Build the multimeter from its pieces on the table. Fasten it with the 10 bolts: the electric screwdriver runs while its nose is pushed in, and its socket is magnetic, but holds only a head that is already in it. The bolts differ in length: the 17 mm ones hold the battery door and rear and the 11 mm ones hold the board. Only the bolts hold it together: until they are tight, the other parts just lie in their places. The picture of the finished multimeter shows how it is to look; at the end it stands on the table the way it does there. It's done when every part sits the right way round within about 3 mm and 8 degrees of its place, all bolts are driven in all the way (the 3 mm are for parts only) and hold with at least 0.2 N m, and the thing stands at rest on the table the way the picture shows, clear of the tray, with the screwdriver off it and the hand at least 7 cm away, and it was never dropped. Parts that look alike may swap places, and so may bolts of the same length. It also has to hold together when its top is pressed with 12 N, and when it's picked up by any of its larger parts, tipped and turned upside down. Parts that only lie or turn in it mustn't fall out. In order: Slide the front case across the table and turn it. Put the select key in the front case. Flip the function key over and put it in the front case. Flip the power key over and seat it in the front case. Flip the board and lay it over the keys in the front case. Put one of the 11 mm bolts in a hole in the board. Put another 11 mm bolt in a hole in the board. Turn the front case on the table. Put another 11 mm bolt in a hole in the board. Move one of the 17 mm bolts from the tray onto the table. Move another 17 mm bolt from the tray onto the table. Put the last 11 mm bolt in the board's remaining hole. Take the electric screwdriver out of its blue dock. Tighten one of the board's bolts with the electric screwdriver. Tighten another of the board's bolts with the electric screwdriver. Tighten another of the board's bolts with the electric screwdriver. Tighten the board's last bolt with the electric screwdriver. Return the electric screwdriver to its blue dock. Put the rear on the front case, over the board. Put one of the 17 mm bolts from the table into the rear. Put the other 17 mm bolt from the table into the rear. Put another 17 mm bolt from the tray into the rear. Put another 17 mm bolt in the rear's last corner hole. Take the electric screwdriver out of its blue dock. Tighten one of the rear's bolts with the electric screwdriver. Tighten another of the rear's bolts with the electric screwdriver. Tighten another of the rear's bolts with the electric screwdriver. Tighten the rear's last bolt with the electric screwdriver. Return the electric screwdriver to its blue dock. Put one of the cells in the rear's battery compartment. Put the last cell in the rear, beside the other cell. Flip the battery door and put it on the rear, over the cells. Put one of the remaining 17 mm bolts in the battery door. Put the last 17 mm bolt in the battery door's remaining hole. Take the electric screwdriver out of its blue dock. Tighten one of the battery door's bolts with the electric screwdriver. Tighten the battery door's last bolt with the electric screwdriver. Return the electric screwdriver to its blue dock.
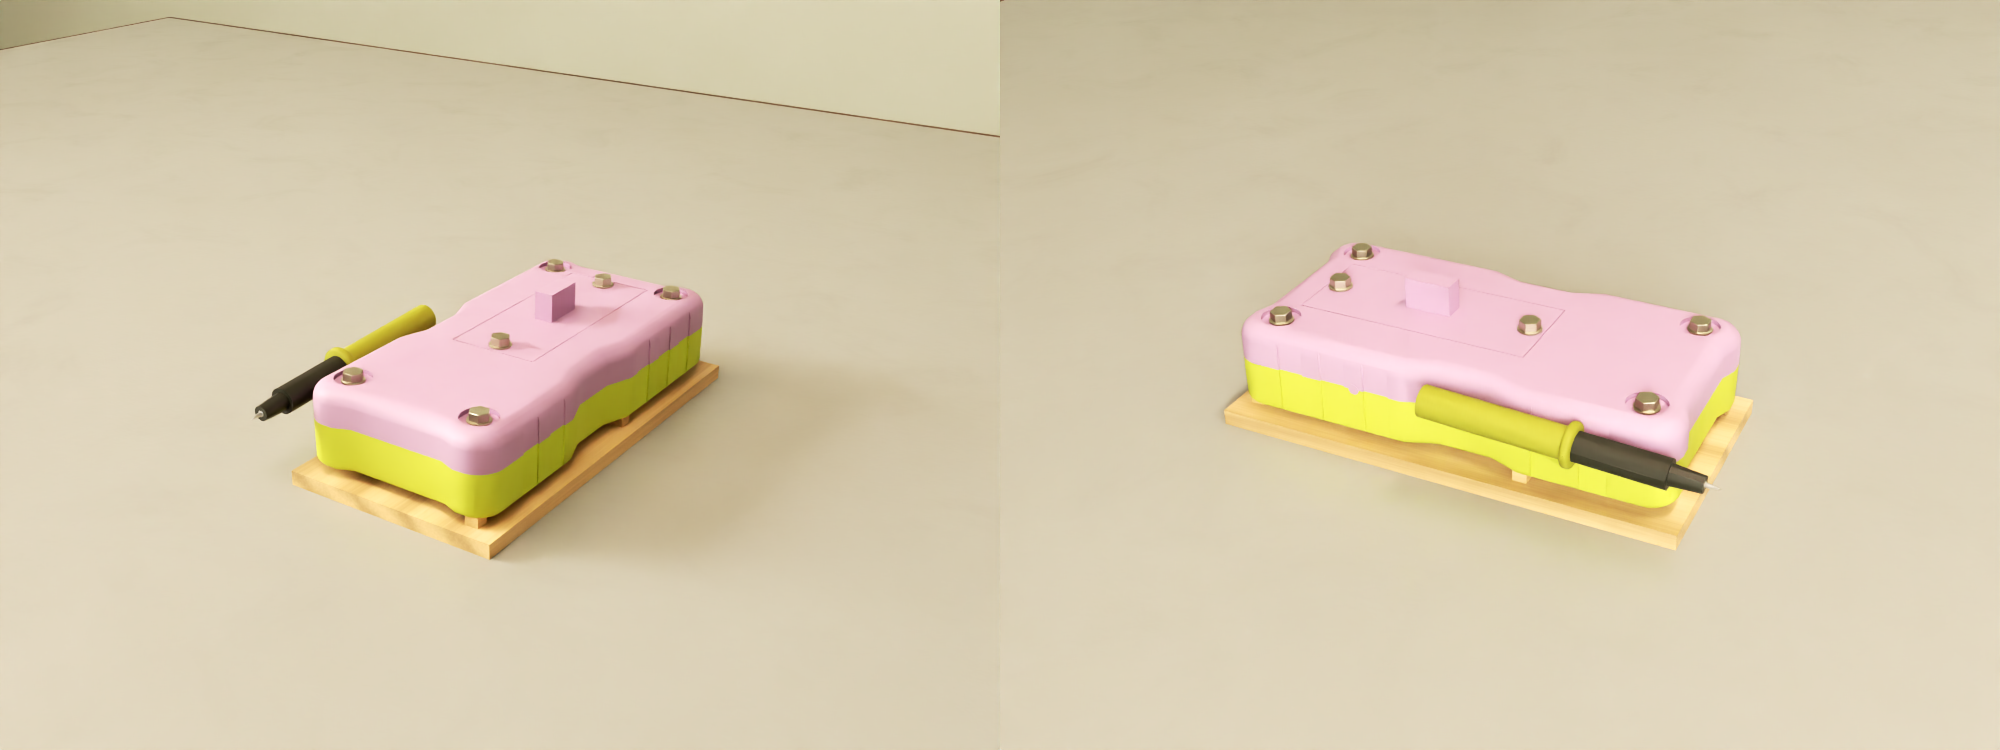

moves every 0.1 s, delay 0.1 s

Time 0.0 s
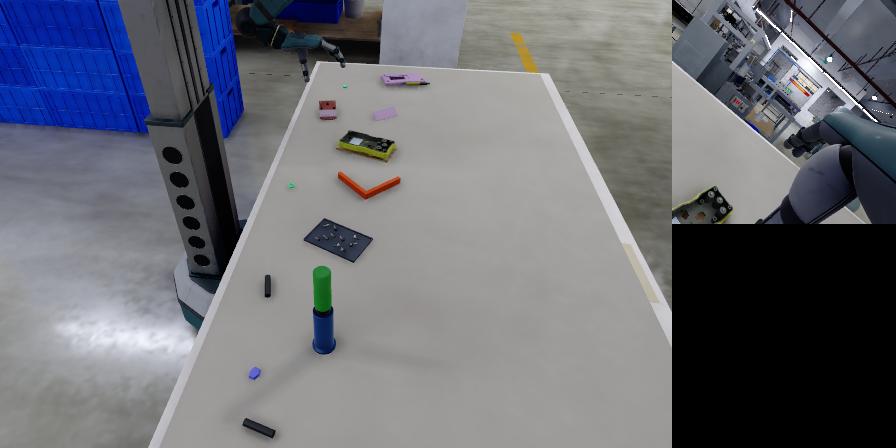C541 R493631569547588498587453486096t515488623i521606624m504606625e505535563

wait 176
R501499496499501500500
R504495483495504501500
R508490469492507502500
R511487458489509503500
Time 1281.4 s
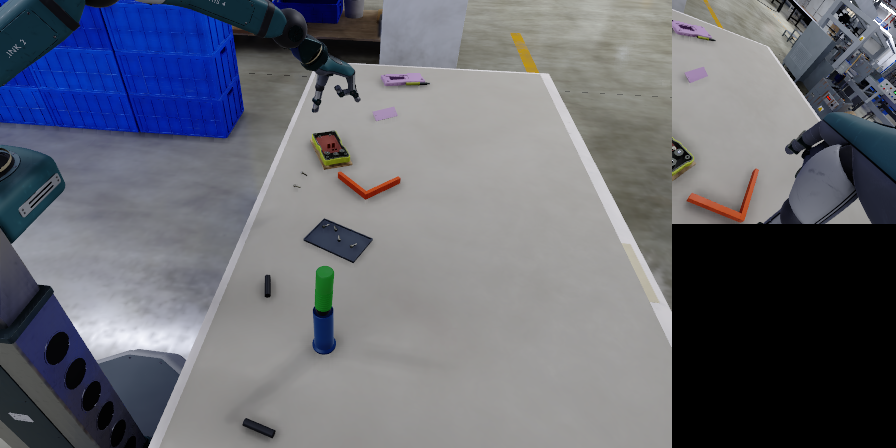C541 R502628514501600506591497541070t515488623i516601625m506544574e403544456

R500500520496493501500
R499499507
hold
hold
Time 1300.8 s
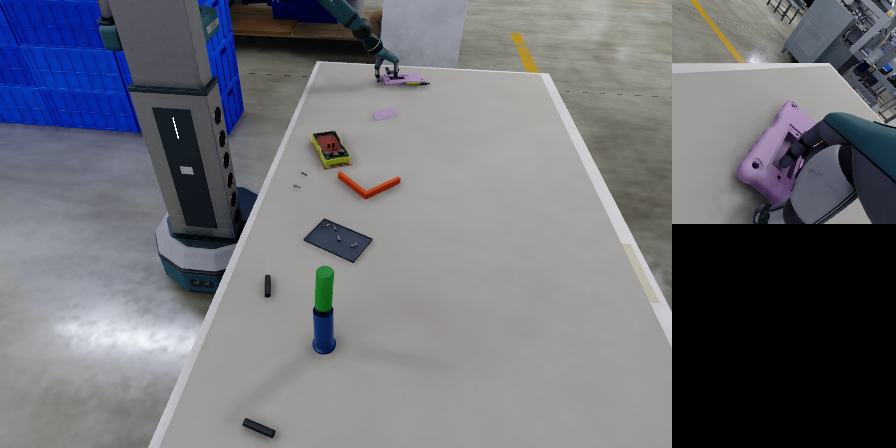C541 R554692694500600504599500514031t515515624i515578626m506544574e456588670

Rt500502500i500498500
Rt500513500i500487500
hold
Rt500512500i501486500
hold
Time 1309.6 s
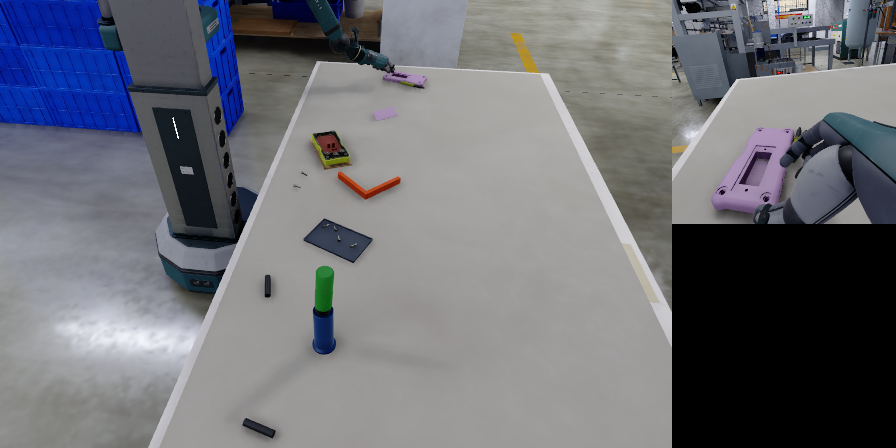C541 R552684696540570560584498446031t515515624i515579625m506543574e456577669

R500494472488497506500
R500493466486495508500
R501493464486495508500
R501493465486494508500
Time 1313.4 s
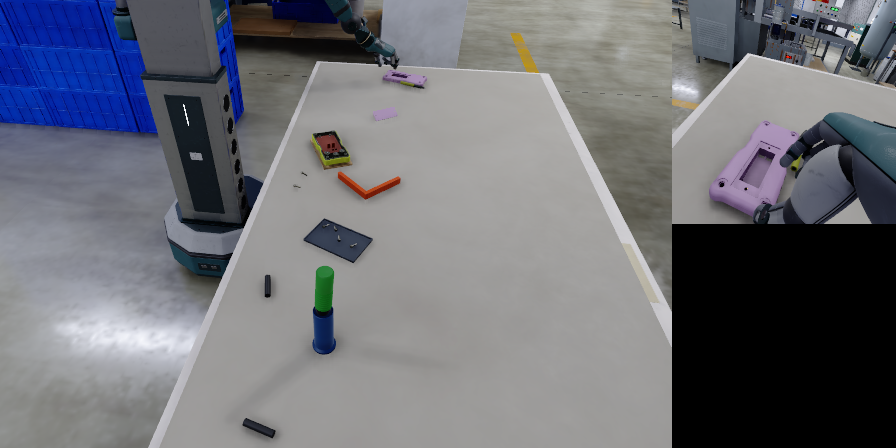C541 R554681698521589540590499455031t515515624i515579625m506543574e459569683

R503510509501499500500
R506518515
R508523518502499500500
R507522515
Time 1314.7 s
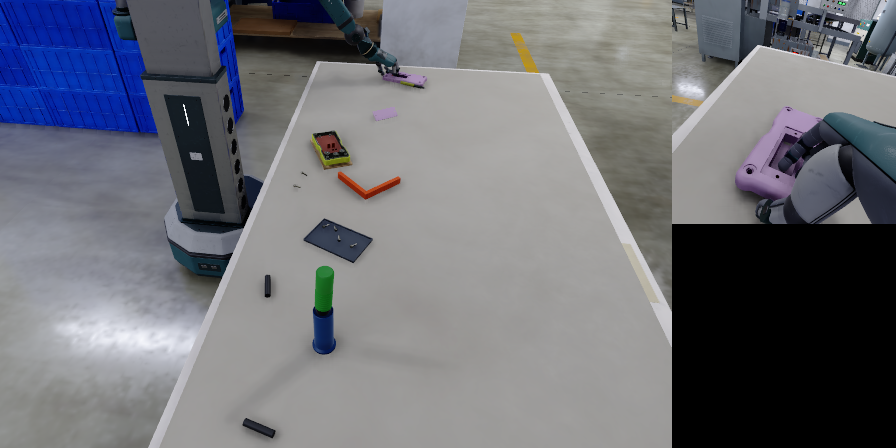C541 R557693706520588543590500457019t515523624i515571625m506543574e460583686

Rt500501500i500498500
Rt501505498i501495498m500500498
Rt501510497i502491497m500500497
Rt501511497i501490497m500500497
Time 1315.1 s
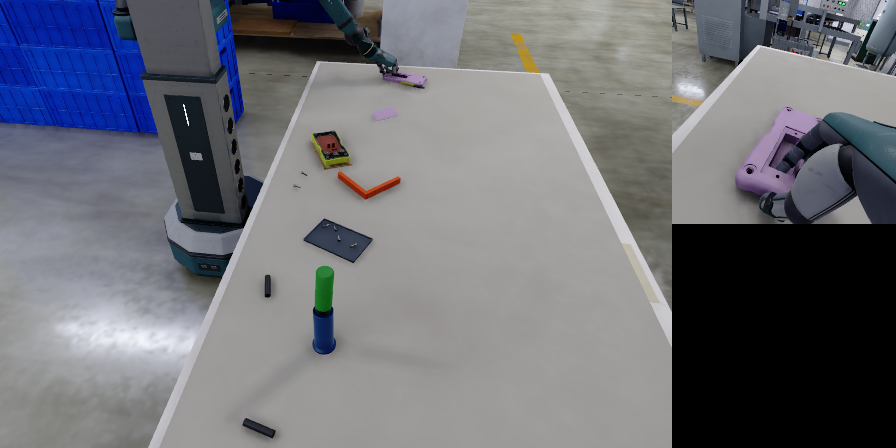C541 R557693706520588543590500457013t515527624i515566625m506543574e460583686

Rt501512497i501489497m500500497
Rm500500497
Rm500500497
Rm500500497
Rm500500497
Rm500500497
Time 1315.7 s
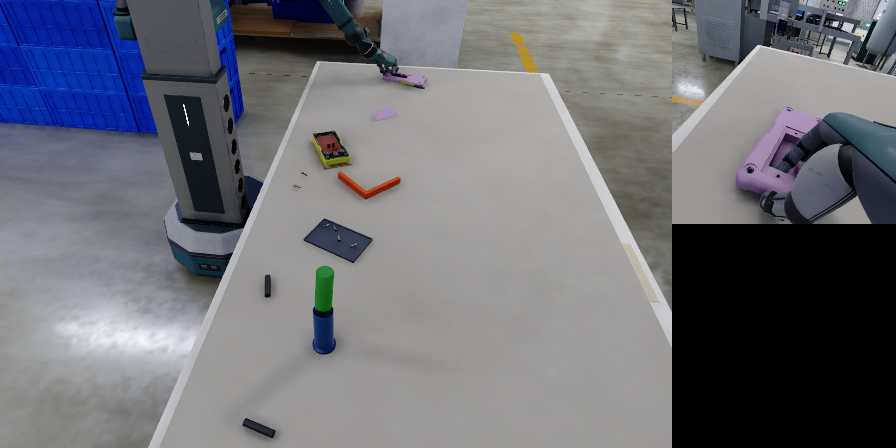C541 R557693706520588543590500457011t515528624i515566625m507543568e460583686

Rm500500497
Rm500501498
R500500500502502499500m500501498
R501500501505504497500m500501499
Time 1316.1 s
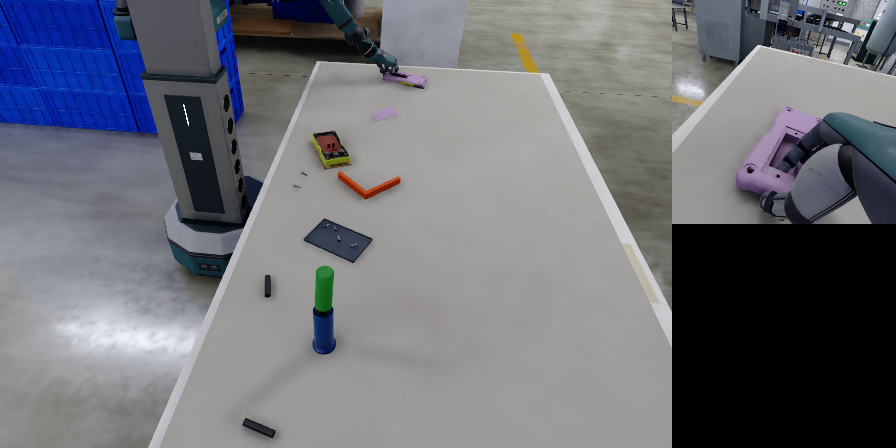C541 R558693706520588543590500457011t515528624i515566625m507544564e460583686

R501501502507506496500
R501502503508506496500
R501502503508506496500i502488497
R501501503508506495500
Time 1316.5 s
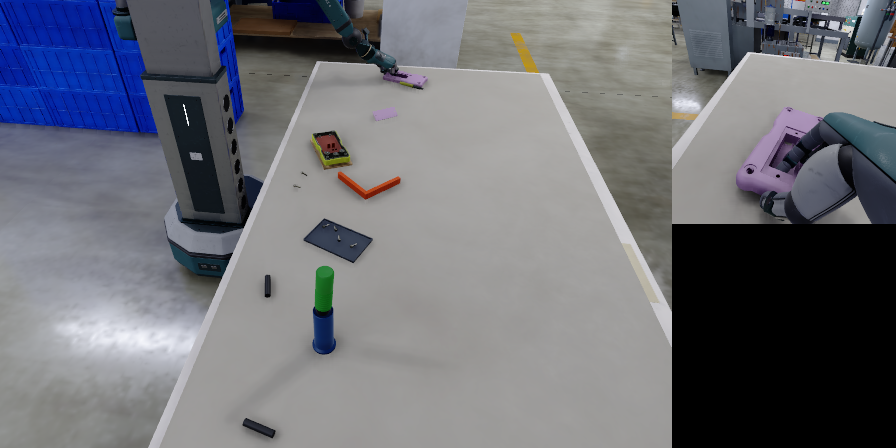C541 R558693707529582549586500449012t515528624i515566625m507545563e461584687

R501501502509506494500
R501501502509506494500
R501501502508505495500
R500502502507504496500t501512497
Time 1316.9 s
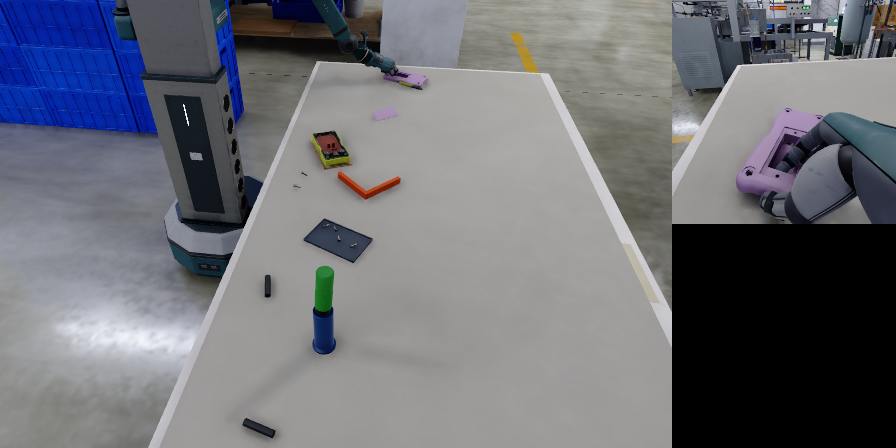C541 R559693708539573556582500442012t515528624i515565625m507545563e461586687

R500501502505503497500
hold
hold
R500500500
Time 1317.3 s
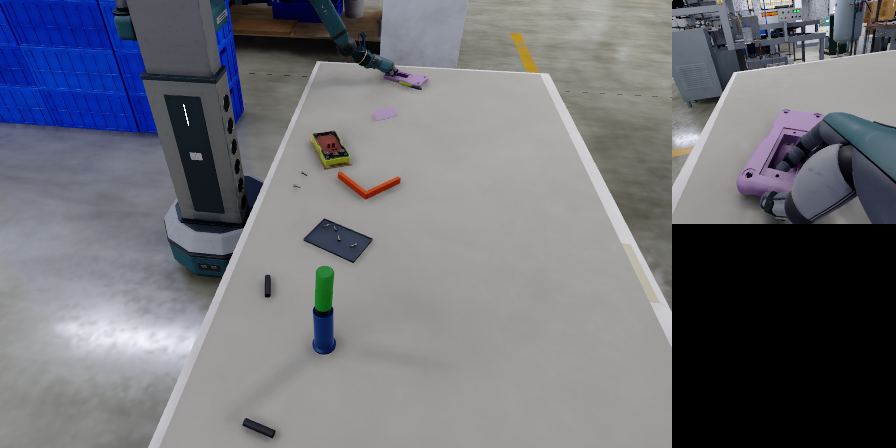C541 R560693709544569558580501440012t515529624i515565625m507545563e461588687

hold
Rt501507498i501492498
Rt500502500i500498500
Rt500499500i500502500
Rt500497500i500503500
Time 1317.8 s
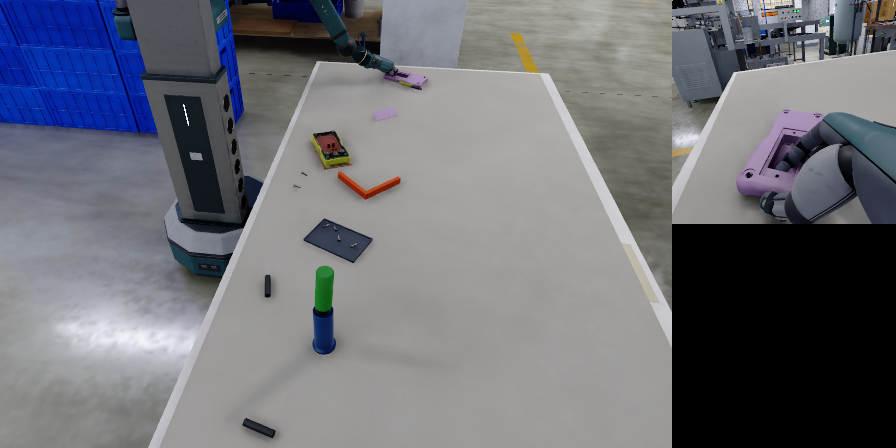C541 R560693709544569558580501440012t515528624i515566625m507545563e461588687

Rt500493500i500506500m500500501
R500500500t500490500i500510500m500499505
Rt501493500i500507500m500498507
Rm500499507
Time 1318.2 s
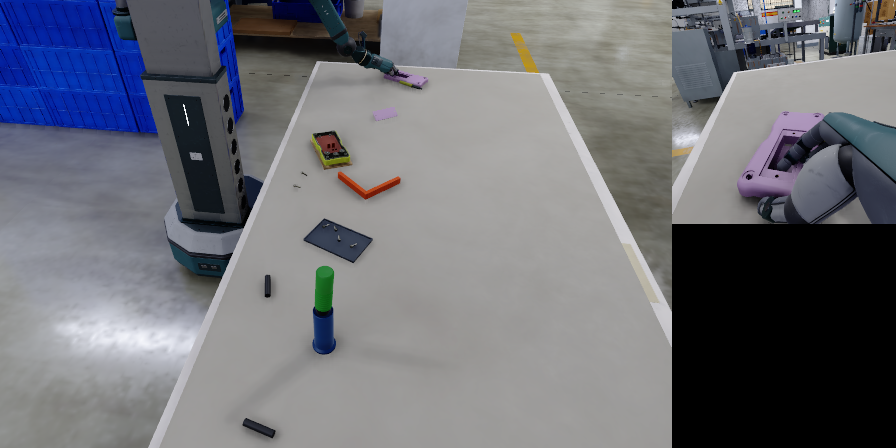C541 R560693709544569558580501440022t515521624i515573625m507544565e461588687

Rt500499500m500500506
hold
hold
hold
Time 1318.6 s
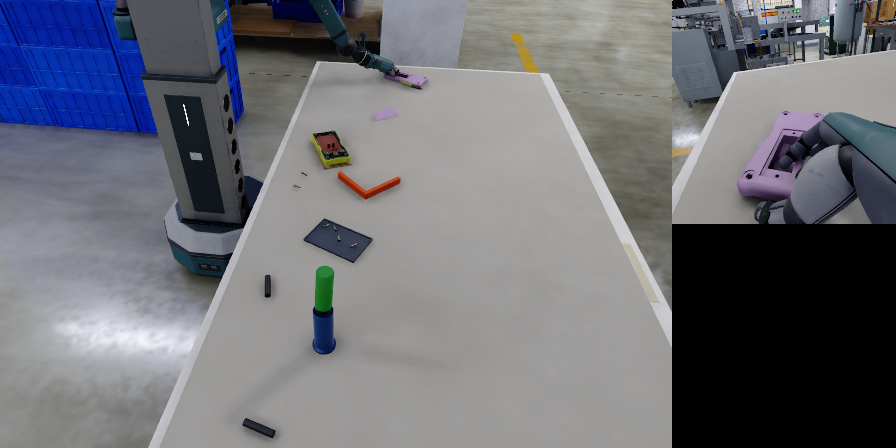C541 R560693709544569558580501440027t515518624i515576625m507543573e461588687

R500497500t500498500i500501500m500500501
R500487500
R498479497i500502500
R491478488499501500500
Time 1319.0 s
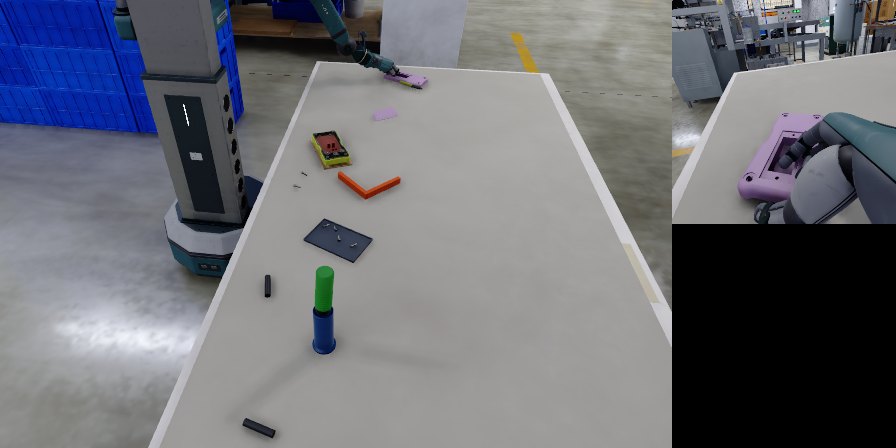C541 R560692709544569558580501440028t515517624i515577625m507543574e461586687

R484483480498502500500
R483490479498502500500
R487495484
R493499491499501500500
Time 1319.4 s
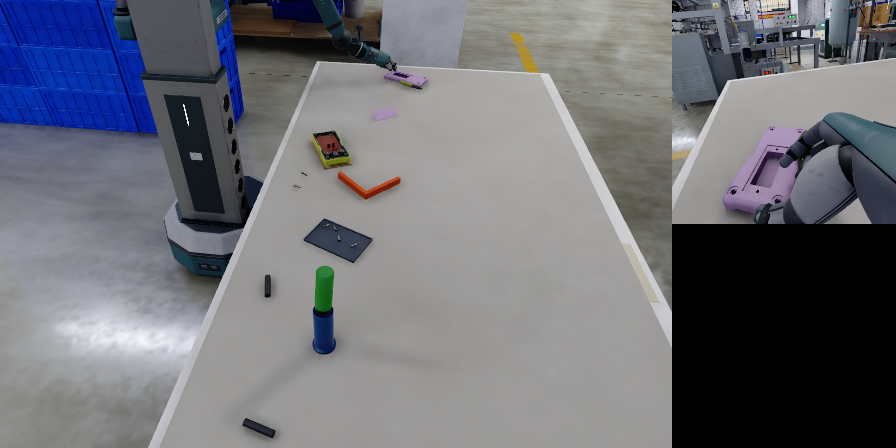C541 R555684703545569556579500438030t515516624i515578625m507543574e460575684

hold
hold
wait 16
R500499499
R499498490497500502500
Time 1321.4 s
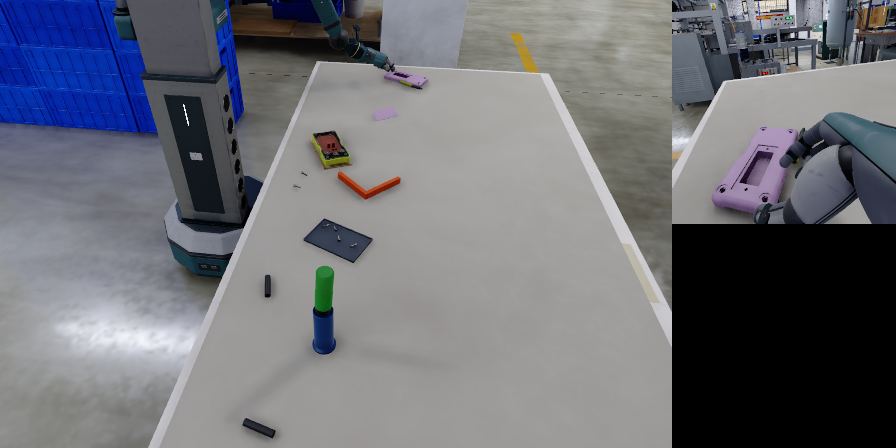C541 R553683700545570555578499437030t515516624i515578625m507543574e460574683

R499497479494499504500
R498496468491499505500
R498496461490499507500
R498495458490499508500
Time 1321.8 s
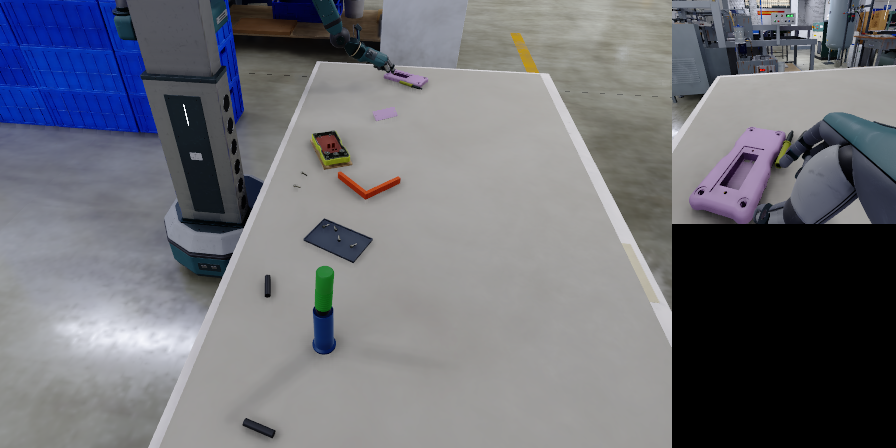C541 R552683692542576550578498438030t515516624i515578625m507543574e459571679

R498495458490498508500
R498495460490498508500
R498496463492498508500
R499497476495499505500
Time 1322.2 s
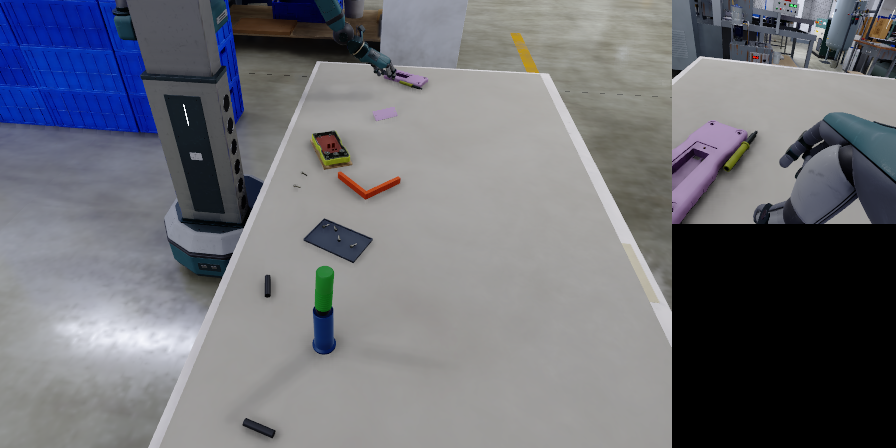C541 R551681675532586540580498440030t515516624i515578625m507543574e458566672

hold
R500500498
hold
hold
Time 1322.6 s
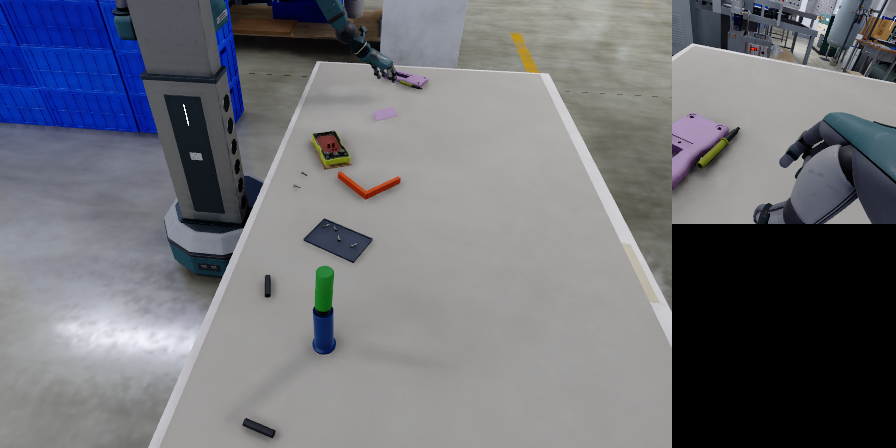C541 R550681669527589536581499441030t515516624i515578625m507543574e458565669

B504500500
B516500500
B532500500
B545500500
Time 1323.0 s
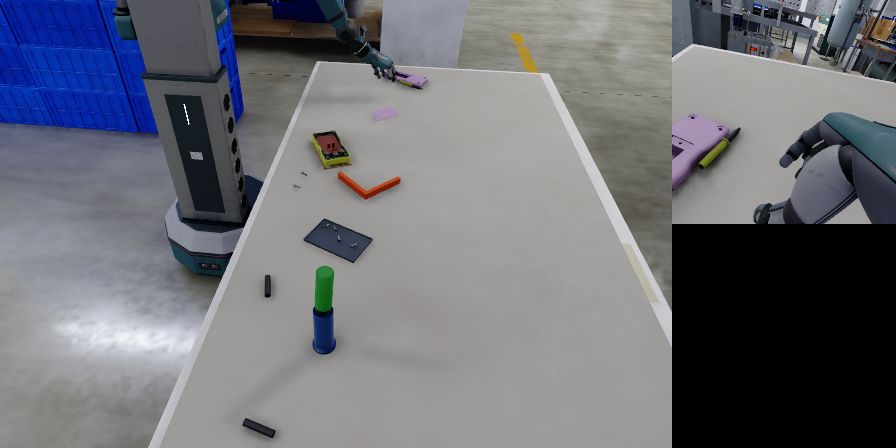C541 R550681670527589536581499441030t515516624i515578625m507543574e458565671

B553500500
B555500500
B550500500
B539500500
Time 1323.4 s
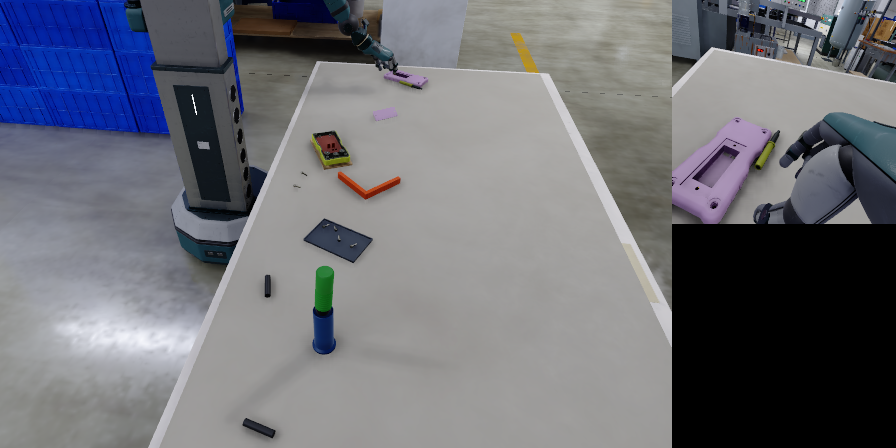C541 R554681691527589536581499441030t515516624i515578625m507543574e461565691

B524500500
hold
hold
hold
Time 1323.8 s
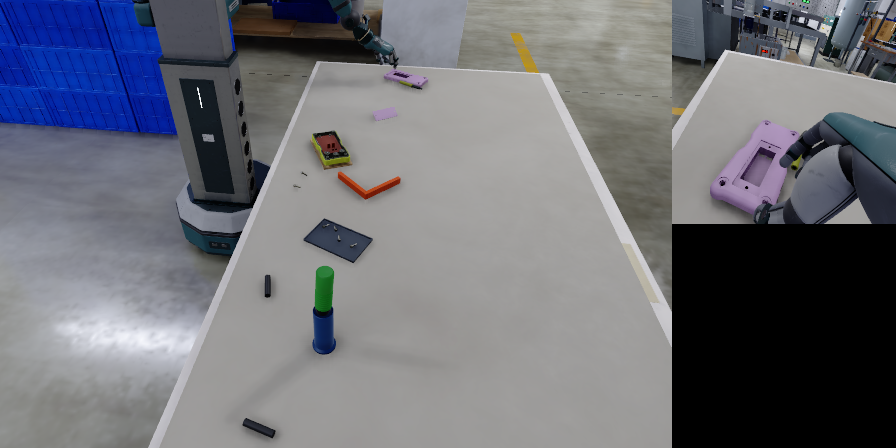C541 R555681702527589536581499441030t515516624i515578625m507543574e463565703

hold
hold
hold
hold
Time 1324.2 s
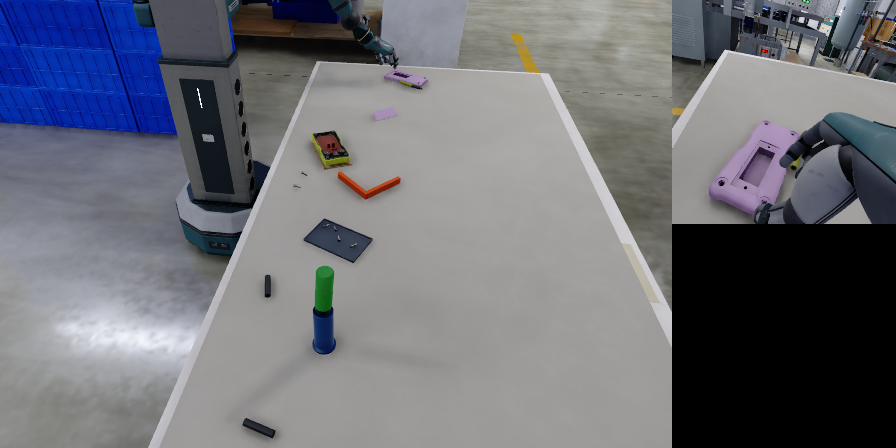C541 R555681702527589536581499441030t515516624i515578625m507543574e463565702

hold
hold
hold
hold
hold
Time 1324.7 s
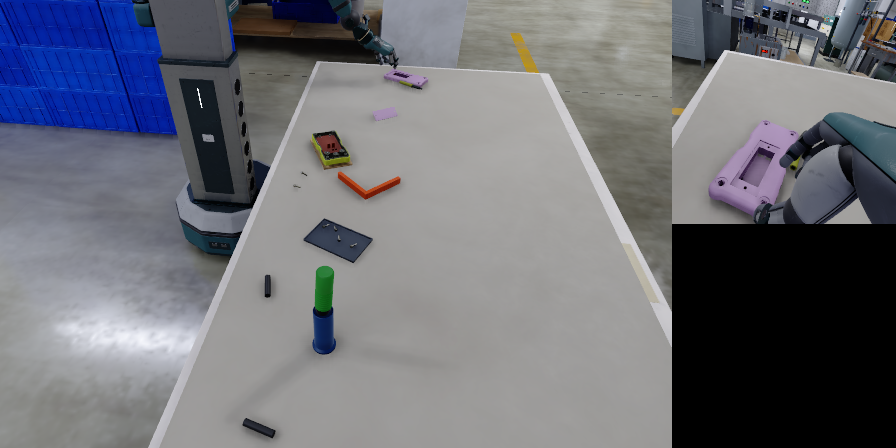C541 R555681702527589536581499441030t515516624i515578625m507543574e463565702

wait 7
R501503502
R505509508501499500500
R509517513
R511522516502499500500
R510523515
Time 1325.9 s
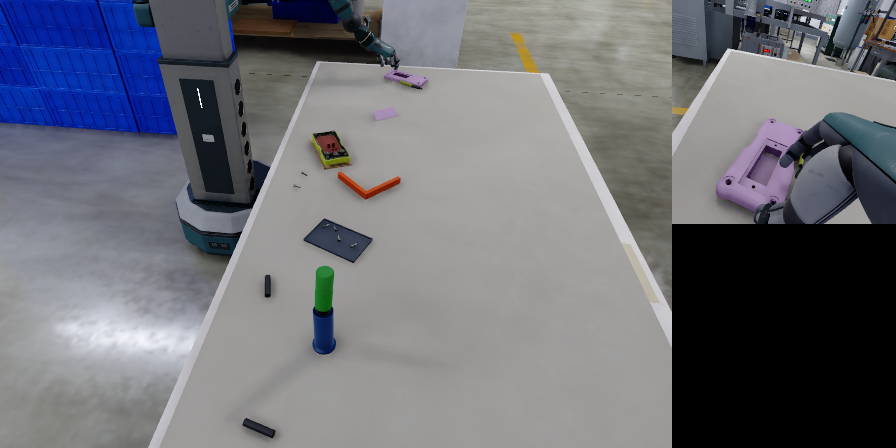C541 R557683704527589537581500442030t515516624i515578625m507543574e464570704

R506519509
R502513503
R500506500500500499500
hold
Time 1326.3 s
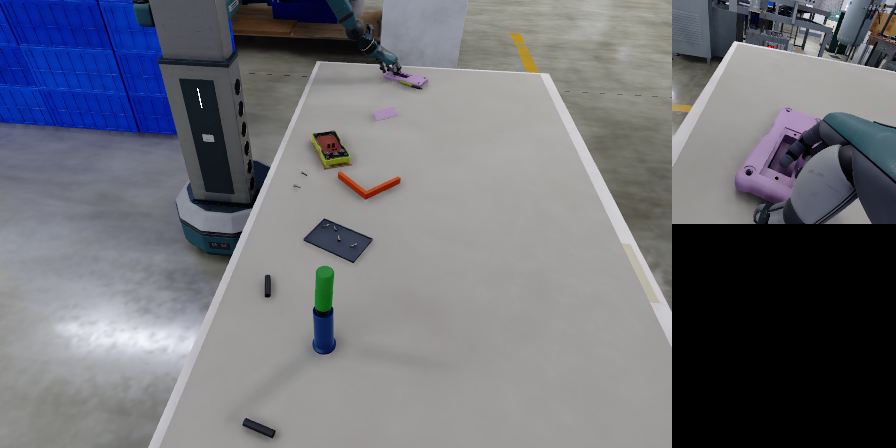C541 R560692709526588539582501442030t515516624i515578625m507543574e465578705

hold
Rt500510500i500491500
Rt500512500i500488500
Rt500512500i500488500
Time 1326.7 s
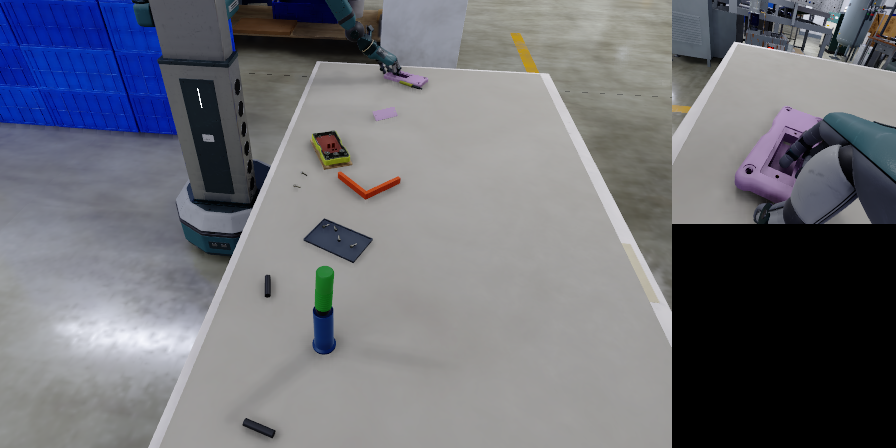C541 R560693709527588539582500442027t515518624i515576625m507543574e465579705

Rt500510500i500489500
Rt500500499i500499499
Rt501504498i501495498m500500498
Rt501510497i502491497m500500497
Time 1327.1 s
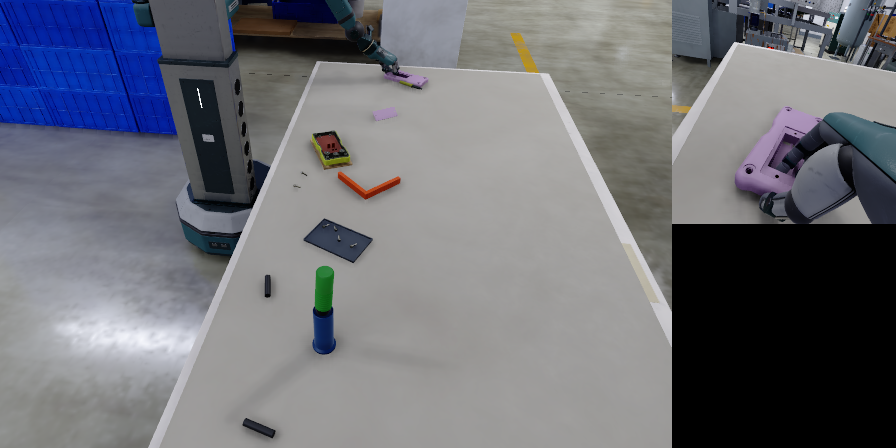C541 R560693709527588539582500442013t515527625i515566626m507543574e465579705

Rm500500497
Rt501511497i501489497m500500497
Rt501511497m500500497
Rm500500497
Rm500500497
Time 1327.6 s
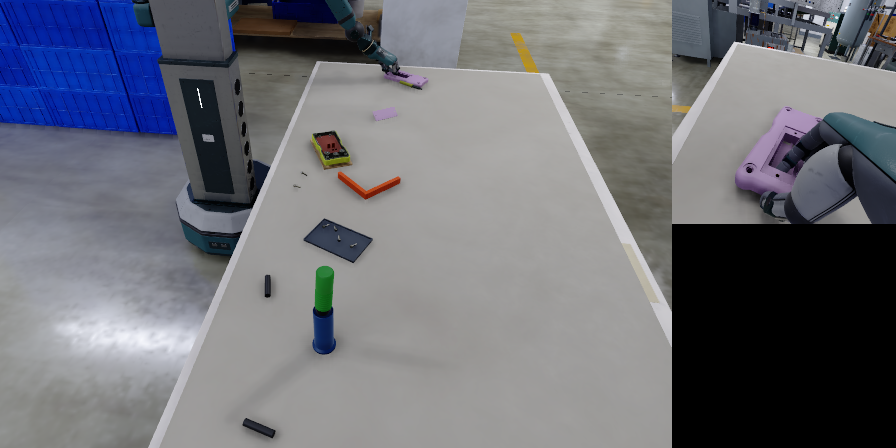C541 R560693709527588539582500442011t515528624i515565625m507543570e465579705

Rm500500497
Rm500500497
Rm500500497
hold
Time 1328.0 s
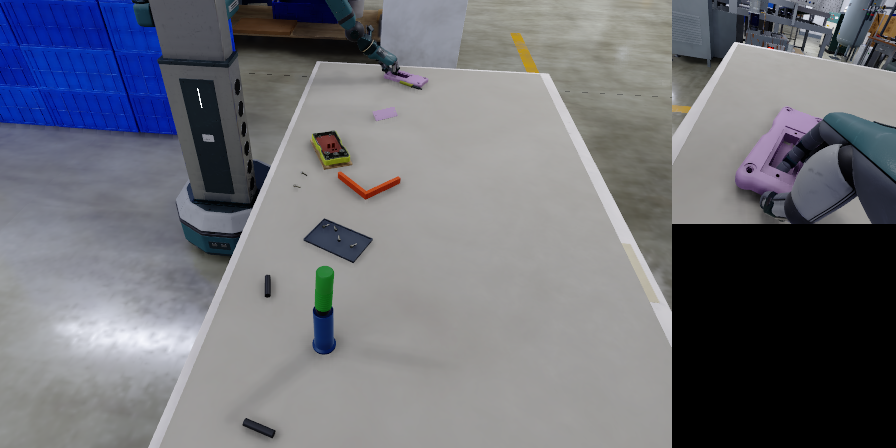C541 R560693709527588539582500442011t515528624i515565625m507544566e465579705

R500500501502502499500m500501498
R500500502504504497500
R501501502506506495500i502488497
R502501502507507494500
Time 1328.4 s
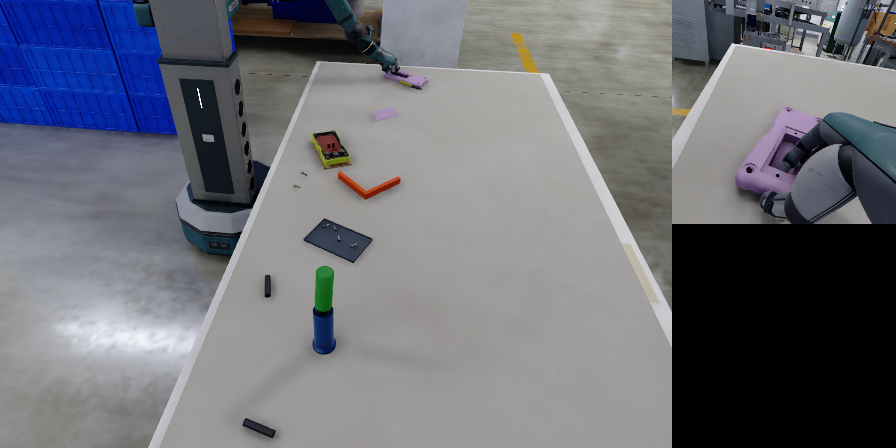C541 R560693709530587540580500440012t515528624i515565625m507544563e466579706

R502501503508507494500
R501501503507506494500
R501502502507506493500
R501502502507506493500
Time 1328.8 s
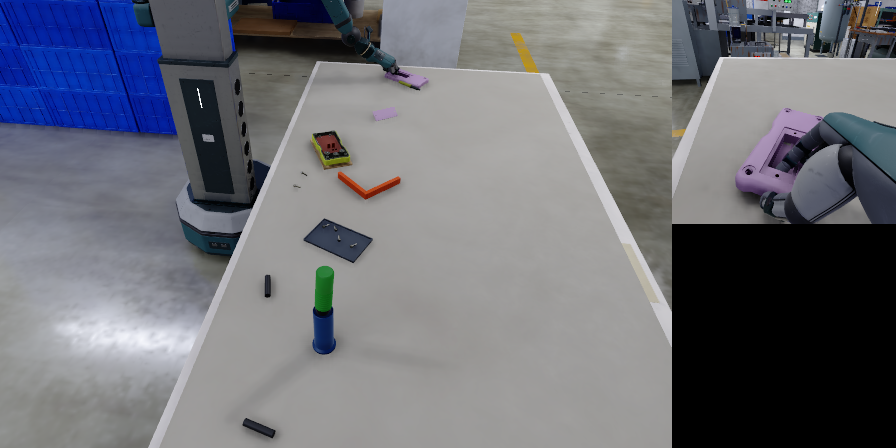C541 R561693710541579546574500433012t515528624i515565625m507545563e466581706

R501501502507505493500
R501501502507505494500
R501501501505503496500
hold
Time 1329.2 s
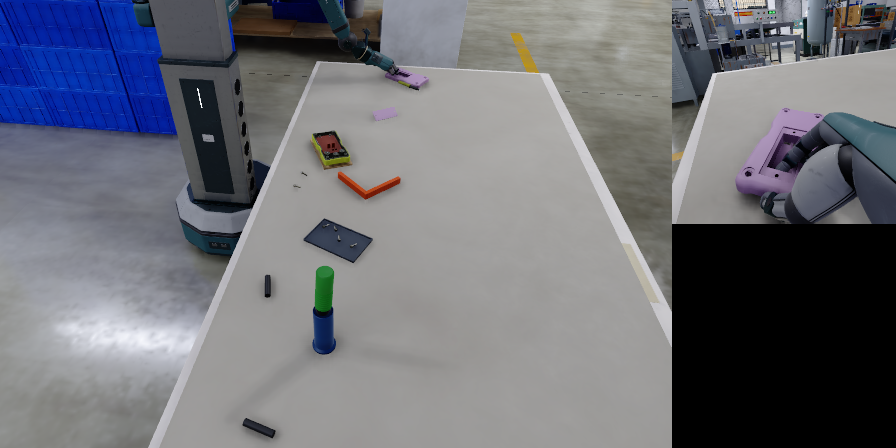C541 R562693711550571549570500428012t515528624i515565625m507545563e466584706

R500500501
hold
hold
Rt501507499i501493499
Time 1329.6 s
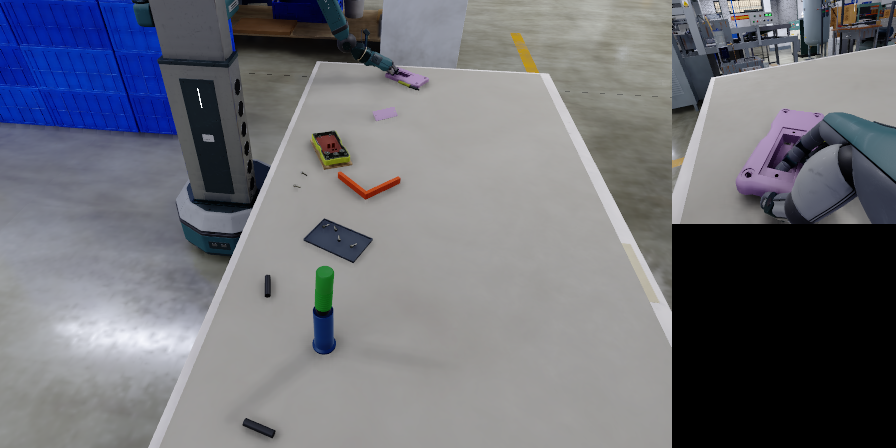C541 R562693711553568550568501427012t515528624i515565625m507545563e466585706

Rt500501500i500499500
R500500500t500498500i500502500
Rt500496500i500503500
Rt500492500i500508500m500500502
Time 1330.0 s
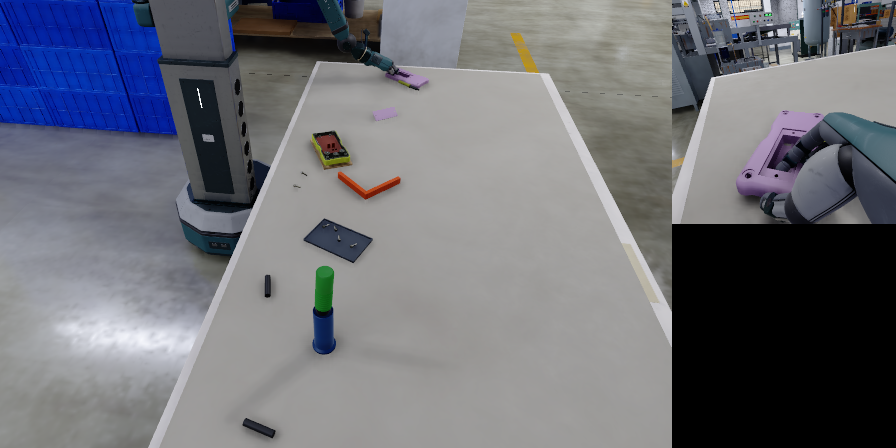C541 R562693712553568550568501427014t514527624i515567625m507545563e466585706

Rt501491500i500510500m500499506
Ri500510499m500498507
Ri500507499m499499507
Ri500502500m499500505
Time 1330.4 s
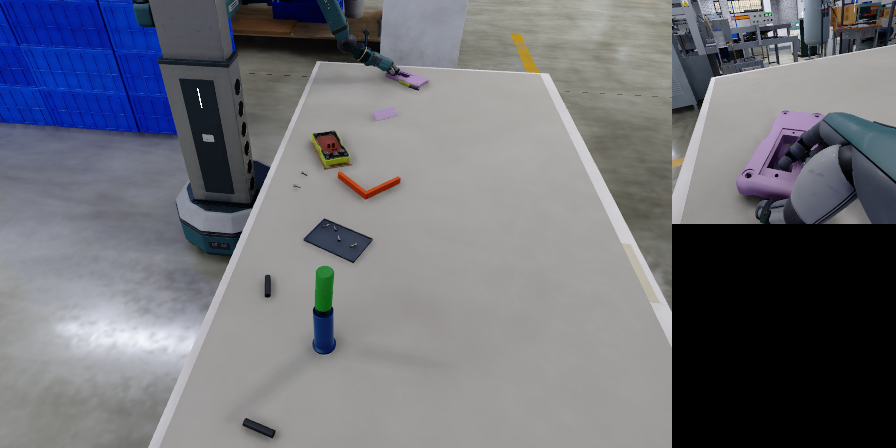C541 R562693712553568550568501427027t515518624i515577625m507543568e466585706

Ri500498501
Rm500501502
hold
R500496500t500499501i499500500
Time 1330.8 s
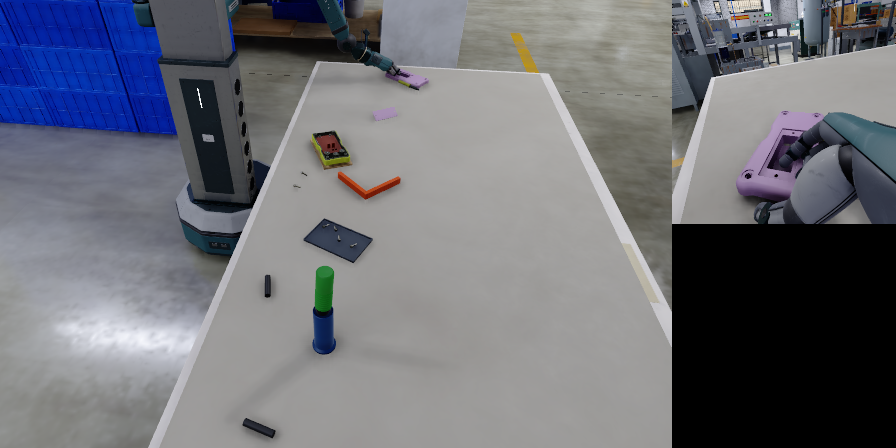C541 R562693711553568550568501427029t515517624i515578625m506543573e466585706

R500486500
R496479496t500499500i500501500
R488479488499501500500t500499500
R481484482498502500500
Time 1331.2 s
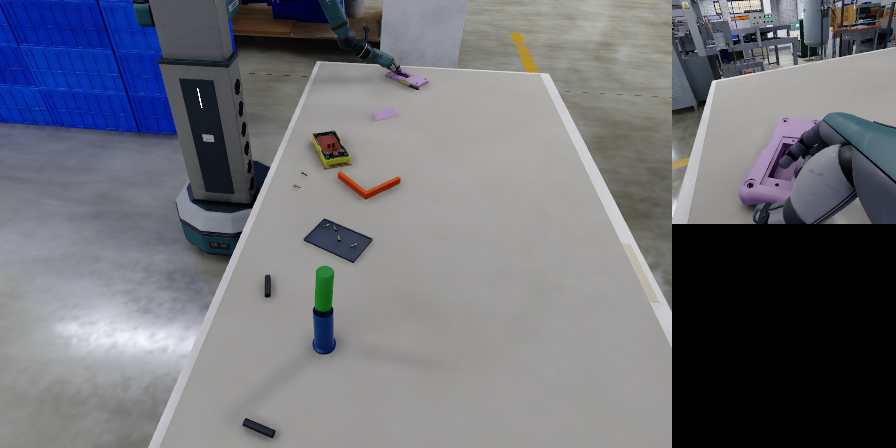C541 R562688711553568550568500427030t515516625i515578626m506544574e466580706

R481490483498502500500
R485495487
R492499493
R498500498
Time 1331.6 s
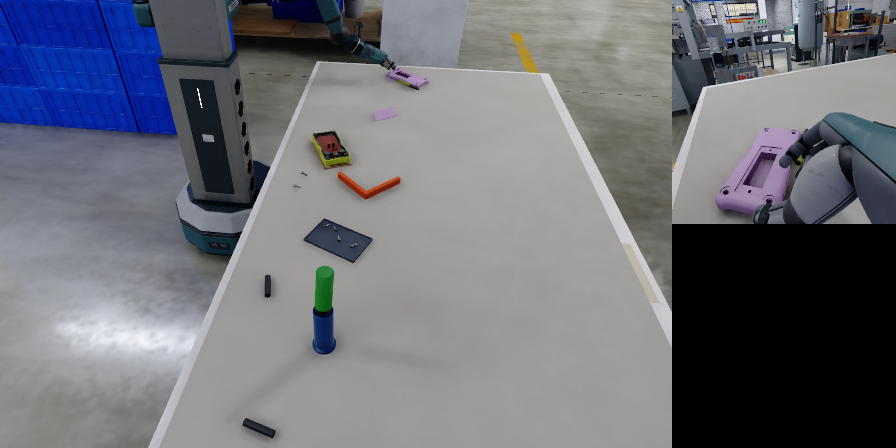C541 R555683704554569547566499425031t515515625i515578626m506544574e464572703

hold
hold
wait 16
R500499493498500502500
R499497482495500504500
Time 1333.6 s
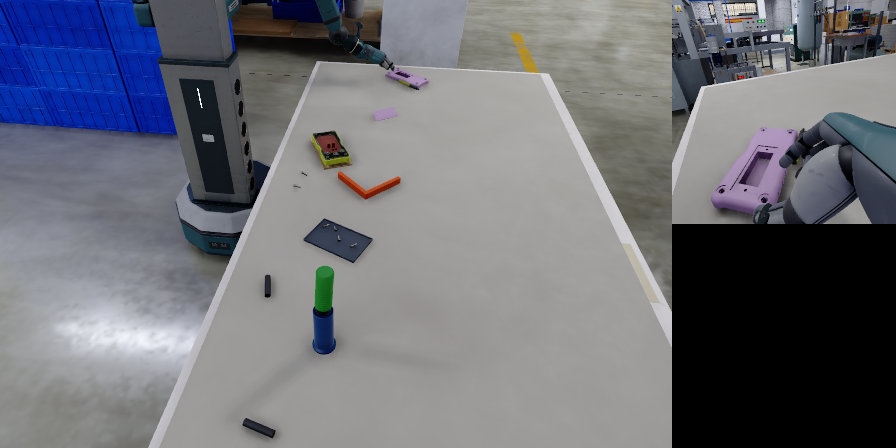C541 R554683704554570547566499425031t515515625i515578626m506544574e464571703

R499496470493499507500
R499495461491499509500
R499495457491499509500
R499495456491499510500
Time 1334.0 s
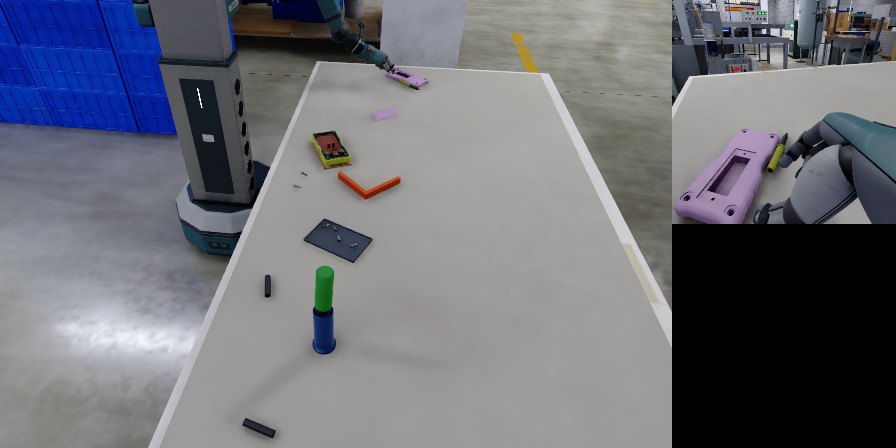C541 R553683692547578541567498426031t515515625i515578626m506544574e463568697

R498496458492498510500
R499495461493498509500
R499496472495498506500
R500498486
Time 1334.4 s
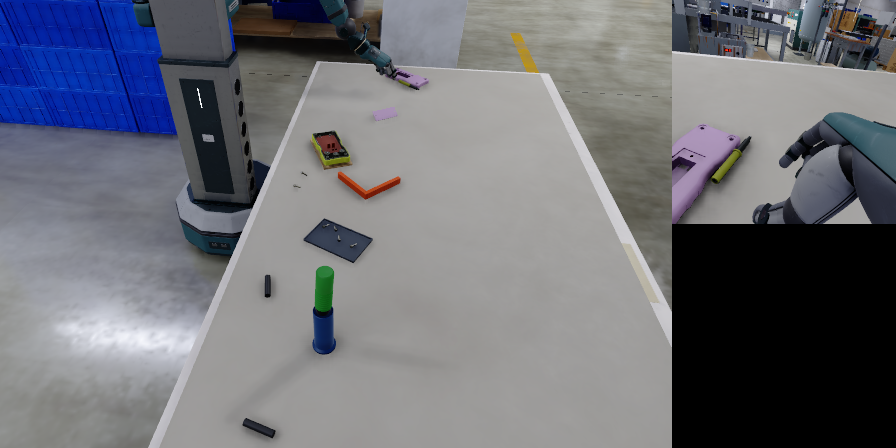C541 R552681675535588532569499428031t515515625i515578626m506544574e461566690

R500499495499500501500
hold
hold
B502500500
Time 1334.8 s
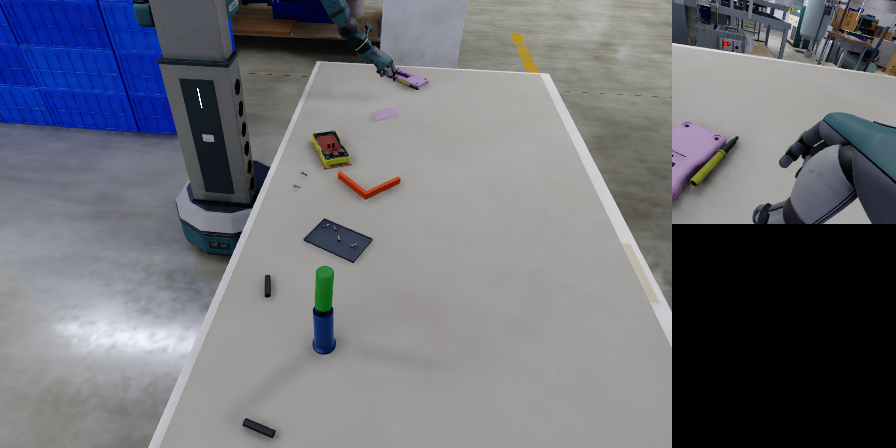C541 R552681672533589531570499428031t515515625i515578626m506544574e460566688

B511500500
B527500500
B542500500
R500500503 B553500500
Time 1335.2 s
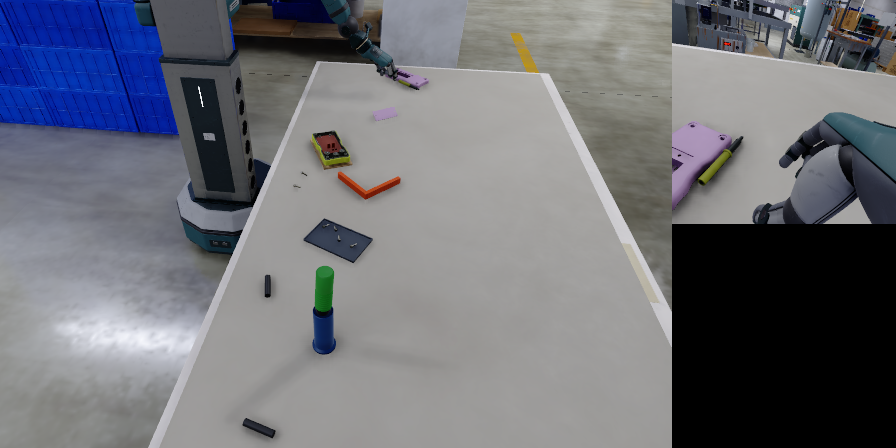C541 R553681676533589531570499428031t515515625i515578626m506544574e461566693

B556500500
B553500500
B544500500
B531500500
